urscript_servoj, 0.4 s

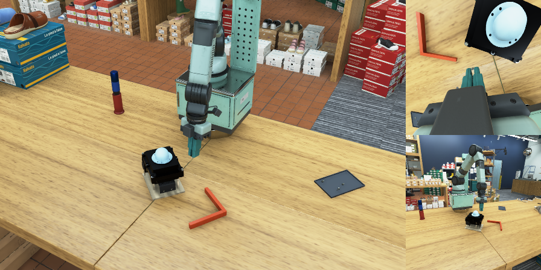R joints -31 35 -9 131 10 8 25, 355 104 132, 12 -2 -99, -21 -98 -1, 6. Camera 1320 670 973, -72 -40 -57, -48 88 0
servoj([-0.5410, 0.6152, -0.1628, 2.2847, 0.1780, 0.1462, 0.4446])
rq_move(238)

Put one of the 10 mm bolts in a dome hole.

servoj([-0.4474, 0.5685, -0.2432, 2.4312, 0.0899, -0.1464, 0.3623])
rq_move(255)
